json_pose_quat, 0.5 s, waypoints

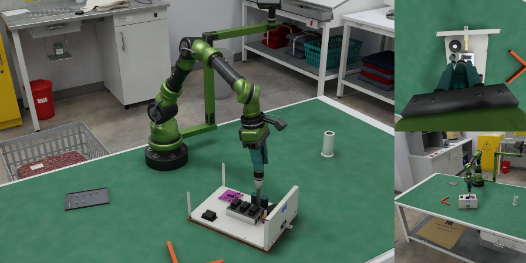R 493 97 210, 15 11 -98, 58 -82 -1, 31. Camera 1417 -569 905, -79 40 -46, 47 88 -4
{"arm": {"position": [0.493, 0.097, 0.210], "rotation": [0.033, -0.949, -0.301, -0.087], "gripper": 0.031}}

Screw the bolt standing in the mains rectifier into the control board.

{"arm": {"position": [0.491, 0.096, 0.211], "gripper": 0.000}}
